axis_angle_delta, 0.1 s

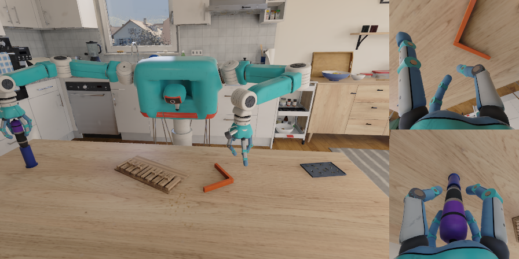R 407 -641 169, 0 0 -100, 17 98 0, 62, tips 0 -38 123, 37 0 123, 0 38 123, -37 0 123. L 413 308 124, 0 -1 -100, 18 -98 0, 18, tips 0 15 123, 90 0 114, 0 -16 123, -96 0 109. Base. Camera 1140 234 535, -91 -12 -40, -13 99 -2

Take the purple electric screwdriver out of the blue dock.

right position: 0.1 0.0 -0.8; gripper: 6.2; thumb: 0.0 -0.1 0.0; index: 0.0 0.0 0.0; middle: 0.0 0.0 0.0; ring: -0.1 0.0 0.0
left position: 0.0 0.0 0.0; gripper: 1.8; thumb: 0.0 0.1 0.0; index: 0.4 0.0 -0.3; middle: 0.0 0.0 0.0; ring: 0.1 0.0 0.0
base: 0.0 0.0 0.0
